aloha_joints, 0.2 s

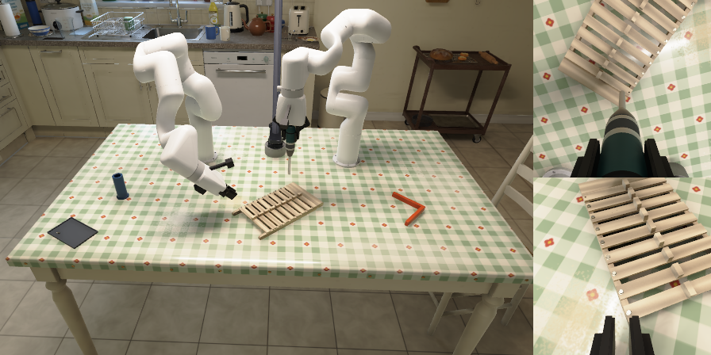R joints -42 20 49 130 35 54 -129, 452 -160 96, -24 65 -72, 94 35 0, 11. L joints 22 -19 21 127 7 71 23, 331 57 276, 0 0 -100, -27 -96 -1, 34. Camera 1507 12 891, -82 -3 -57, -4 100 1
[0.377, -0.337, 0.362, 2.219, 0.122, 1.240, 0.406, 0.39, -0.738, 0.356, 0.851, 2.273, 0.608, 0.938, -2.259, 0.12]

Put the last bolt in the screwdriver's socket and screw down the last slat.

[0.372, -0.345, 0.351, 2.255, 0.123, 1.212, 0.386, 0.00, -0.761, 0.309, 0.798, 2.254, 0.542, 0.947, -2.230, 0.12]
